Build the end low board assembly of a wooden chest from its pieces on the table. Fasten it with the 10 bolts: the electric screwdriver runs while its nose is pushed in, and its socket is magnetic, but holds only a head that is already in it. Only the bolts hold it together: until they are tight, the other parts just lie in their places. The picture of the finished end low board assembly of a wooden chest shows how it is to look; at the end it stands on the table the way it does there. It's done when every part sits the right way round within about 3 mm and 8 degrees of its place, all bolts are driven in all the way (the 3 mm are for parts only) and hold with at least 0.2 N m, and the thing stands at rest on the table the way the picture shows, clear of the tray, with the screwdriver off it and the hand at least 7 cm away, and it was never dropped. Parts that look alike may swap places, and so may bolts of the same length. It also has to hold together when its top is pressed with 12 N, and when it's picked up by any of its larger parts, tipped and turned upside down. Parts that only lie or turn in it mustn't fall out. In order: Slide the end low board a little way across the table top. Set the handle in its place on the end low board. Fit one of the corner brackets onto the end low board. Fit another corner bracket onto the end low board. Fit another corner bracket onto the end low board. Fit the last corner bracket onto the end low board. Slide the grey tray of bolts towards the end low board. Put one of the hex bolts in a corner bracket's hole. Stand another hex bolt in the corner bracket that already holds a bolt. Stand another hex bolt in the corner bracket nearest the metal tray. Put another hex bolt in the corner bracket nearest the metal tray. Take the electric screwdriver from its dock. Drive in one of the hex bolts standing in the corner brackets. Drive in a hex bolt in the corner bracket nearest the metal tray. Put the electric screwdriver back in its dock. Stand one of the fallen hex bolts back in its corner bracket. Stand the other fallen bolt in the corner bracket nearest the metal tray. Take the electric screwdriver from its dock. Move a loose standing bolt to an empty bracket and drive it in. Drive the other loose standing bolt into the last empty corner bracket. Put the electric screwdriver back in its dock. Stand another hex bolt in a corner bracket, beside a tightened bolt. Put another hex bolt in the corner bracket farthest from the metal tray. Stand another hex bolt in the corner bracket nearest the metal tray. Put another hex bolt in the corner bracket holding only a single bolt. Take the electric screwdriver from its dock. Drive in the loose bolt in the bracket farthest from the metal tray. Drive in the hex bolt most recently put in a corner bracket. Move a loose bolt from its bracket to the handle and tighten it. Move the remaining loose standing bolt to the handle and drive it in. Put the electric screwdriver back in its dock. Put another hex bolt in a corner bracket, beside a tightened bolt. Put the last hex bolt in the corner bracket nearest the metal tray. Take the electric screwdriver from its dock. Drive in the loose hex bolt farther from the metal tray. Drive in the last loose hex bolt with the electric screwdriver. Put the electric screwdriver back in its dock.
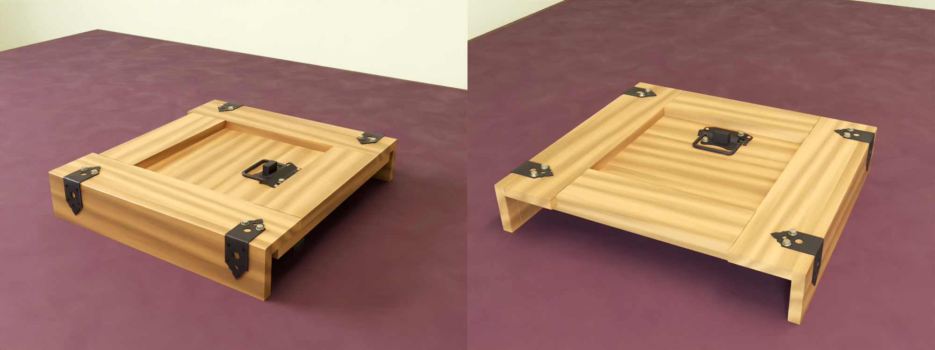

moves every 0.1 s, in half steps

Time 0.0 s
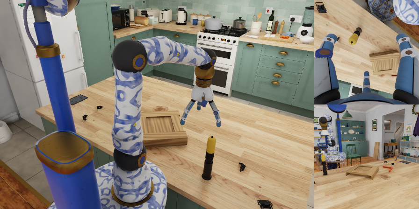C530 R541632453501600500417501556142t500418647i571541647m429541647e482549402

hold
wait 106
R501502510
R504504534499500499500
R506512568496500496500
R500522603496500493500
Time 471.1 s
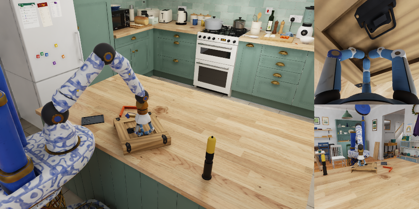C530 R482709529500600500563500577013t500485632i513507632m488507632e443576498

R500484500
R501482499500502500500
R501484499500510500500i500501500
R501490499500520500500m499501501
R502494496500528500500
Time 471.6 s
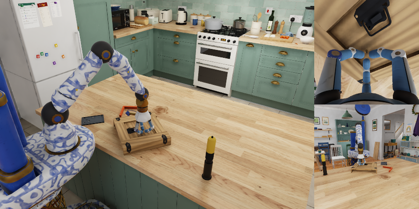C530 R483705529500600500569500572013t500485632i513507632m488507632e440574497

R502494493500536500500
R502492493500544500500
R503492492500550500500
R505492490500552500500
R505490490500554500500
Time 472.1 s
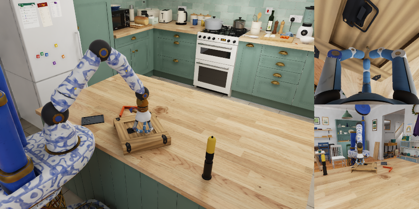C530 R484703526500600500590500543014t500485632i513508632m487508633e438573499

R503490492500552500500
R503492492500548500500
R504494493500544500500
R503494494500538500500
R502494496500530500500
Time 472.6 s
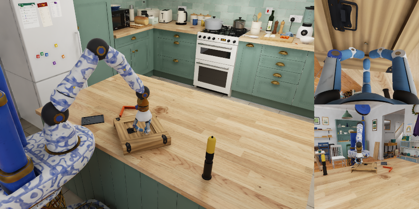C530 R486701522500600500600500496014t500485632i513508632m487508633e435572501

R502496496500522500500
R500498497500514500500
R501500499500508500500
hold
R500500500
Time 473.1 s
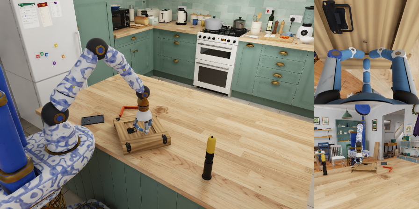C530 R486701521500600500599500484014t500485632i513508632m487508633e435572501

hold
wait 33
R500500500500494500500
R497498500500484500500
R497498500500474500500
R496500501500464500500
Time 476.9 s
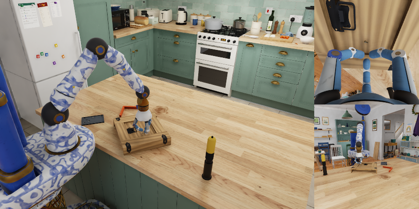C530 R486701521500600500600500492014t500485632i513508632m487508633e435571500

R497500503500454500500
R497500503500446500500
R494500503500438500500
R493500504500434500500
R493498504500434500500
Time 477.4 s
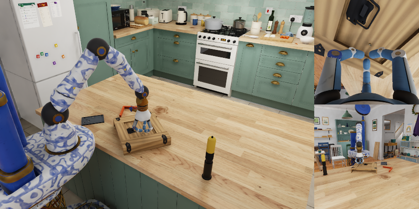C530 R484701524500600500592500540014t500485632i513508632m487508633e437571497

R493498504500434500500
R494500503500434500500
R494500503500434500500
R494498503500434500500
R496498504500432500500
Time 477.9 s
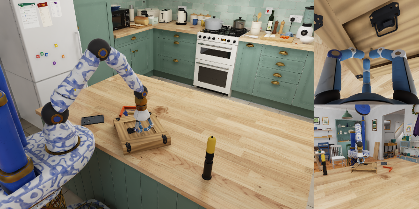C530 R480701526500600500546500589014t500485632i513508632m487508633e439570492

R496498504500432500500
R496500504500434500500
R494500503500434500500
R494500503500434500500
R494500503500432500500
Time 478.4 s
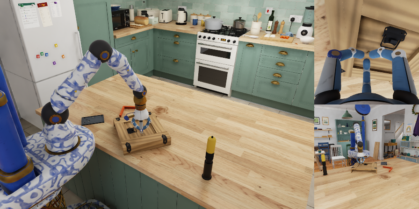C530 R477700527501600500491500600014t500485632i513508632m487508633e442571488

R494500503500434500500
R494500503500434500500
R494500503500434500500
R494500503500438500500
R494500503500444500500
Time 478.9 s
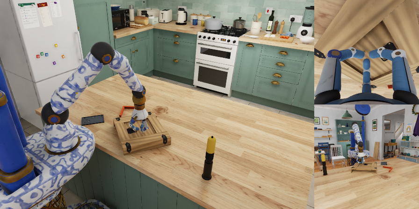C530 R473701527501600500430500572014t500485632i513508632m487508633e444572484

R497500503500452500500
R497500503500460500500
R499500501500468500500
R497500500500476500500
R497500500500484500500
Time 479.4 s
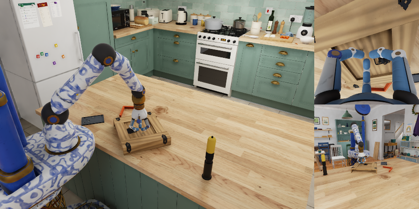C530 R472701526501600500410500543014t500485632i513508632m487508633e446573481

hold
hold
hold
hold
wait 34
R501498501500506500500
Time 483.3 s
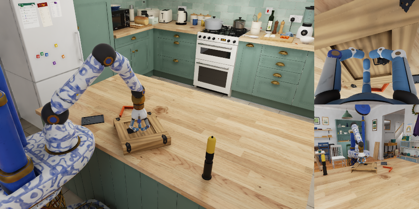C530 R472701526501600500409500541014t500485632i513508632m487508633e446573481

R503498503500514500500
R504500502500526500500
R506500500500536500500
R507500499500544500500
R508500500500552500500
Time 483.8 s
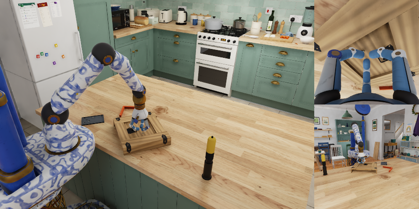C530 R474701527501600500426500567014t500485632i513508632m487508633e445572483

R511500500499558499500
R513500502499560499500
R511498500500562500500
R511500500500564500500
R511500500500562500500
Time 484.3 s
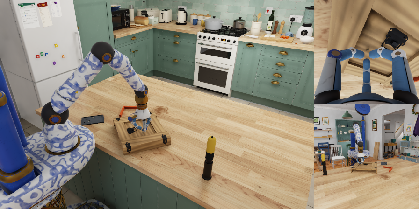C530 R478701529501600499474501597014t500485632i513508632m487508633e443572488

R513500502500562500500
R513500502500562500500
R513500499500560500500
R511498500500554500500
R508498500500548500500
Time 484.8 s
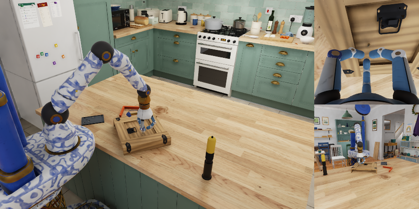C530 R484700529500600499528501596014t500485632i513508632m487508633e442573492

R507500502500542500500
R507500502500536500500
R506500500499528499500
R503500500499522499500
R503500500500512500500
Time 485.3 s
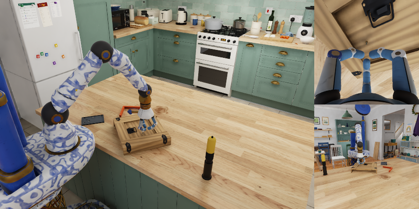C530 R486701529500600499554501584014t500485632i513508632m487508633e441573495

hold
hold
R500498500500500500500
hold
R500500500
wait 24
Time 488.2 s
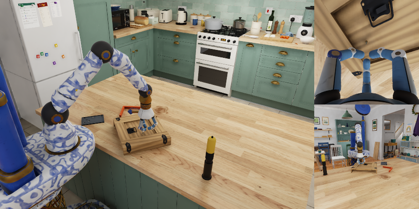C530 R486701529500600499554501584014t500485632i513508632m487508633e441574495

R496502501500502494500
R490506501499502484500
R483510499498504477500
R480512499497504470500
R479512501495504469500t500499500
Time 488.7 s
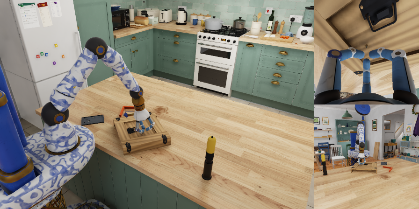C530 R484703529518598497556492582014t500485632i513508632m487508633e434571501

R480512502497504470500
R486510502498504474500
R490508501498504483500
R493508501498502489500
R497512500
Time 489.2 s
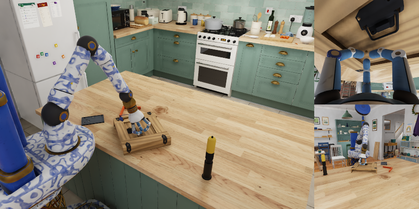C530 R482705529534594495556484581015t500484632i513508632m487508633e420572515

R499510499
R500506500
hold
hold
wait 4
R501502501
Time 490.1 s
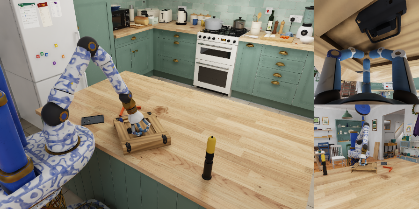C530 R482706529534594495556484581015t500484632i513508632m487508633e420574517

R501504501
R500506500
R501506499
R501504499
R501504499
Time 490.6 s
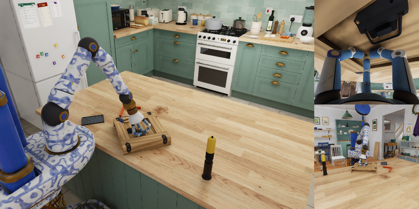C530 R482707529534594495556484581014t500485632i513508632m487508633e420575518

R500500500
Ri501500501
Rt500500501
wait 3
Rm501500500
R499502499t500505500i496498500m504497500
R499504499
Ri496497500m504497500
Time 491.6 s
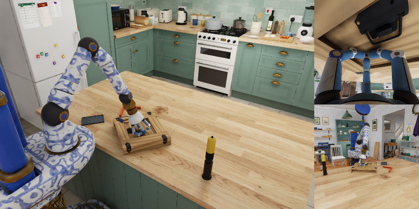C530 R482708529534594495556484581008t500489632i510507632m489506633e420575518

R500504500t500504500i496497500m505497499
Rt500504501m505498500
Rt500504501i497497501m502499500
Rt500500499i499499500m501499499
Rt500501497i496497496m504497496
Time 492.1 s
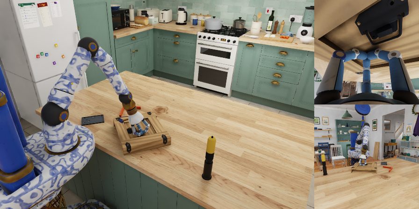C530 R482707529534594495556484581001t500492633i507505633m492504633e420575518

Rt500502497m505497496
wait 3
Rm504498499
hold
hold
Ri496497497
Rm503499499
hold
hold
R500496500
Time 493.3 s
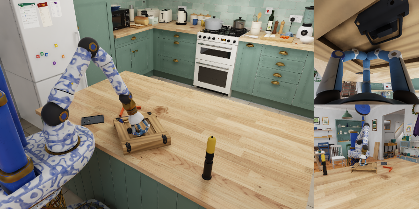C530 R482708529534594495556484581001t500492632i507504632m493504631e420575518

R500488500
R501482499500502500500
R501482499501506501500
R503488497504514504500m503498498
R502494496507524507500t500503498i495498497m504498498
